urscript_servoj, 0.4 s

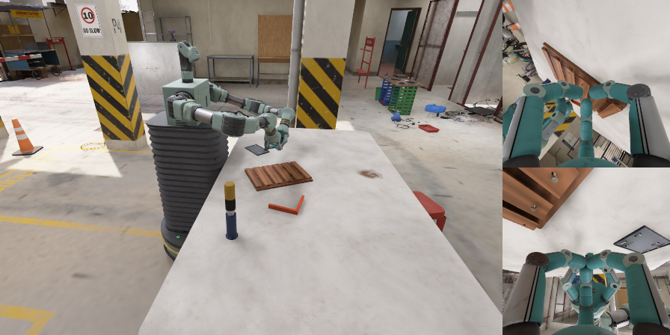R joints 88 35 -101 104 -107 52 103, 527 -28 97, 18 54 -83, -69 66 28, 1, tips 0 -9 132, 7 4 131, -7 4 131. L joints 63 24 -64 73 -101 92 83, 532 15 75, -23 -70 -68, 21 65 -74, 11, tips 0 13 132, 12 -7 133, -12 -7 132. Torso joints 302. Base. Camera 585 -1430 702, -13 88 -47, 99 14 0
servoj([1.5398, 0.6041, -1.7579, 1.8130, -1.8616, 0.9011, 1.8052]) # right
rq_move(253) # right
set_thumb([0.000, -0.009, 0.132]) # right
set_index([0.007, 0.004, 0.131]) # right
set_middle([-0.007, 0.004, 0.131]) # right
servoj([1.1066, 0.4252, -1.1092, 1.2701, -1.7691, 1.6098, 1.4496]) # left
rq_move(235) # left
set_thumb([0.000, 0.013, 0.132]) # left
set_index([0.012, -0.007, 0.133]) # left
set_middle([-0.012, -0.007, 0.132]) # left
set_torso([0.302])
set_base([0.000, 0.000, 0.0000])

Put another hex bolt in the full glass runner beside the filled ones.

servoj([1.5946, 0.6418, -1.7933, 1.7877, -1.7991, 1.0038, 1.6835]) # right
rq_move(255) # right
set_thumb([0.000, -0.008, 0.131]) # right
set_index([0.003, 0.003, 0.129]) # right
set_middle([-0.003, 0.002, 0.128]) # right
servoj([1.1723, 0.5908, -1.2582, 1.7453, -2.0513, 1.6451, 1.8625]) # left
rq_move(234) # left
set_middle([-0.012, -0.006, 0.132]) # left
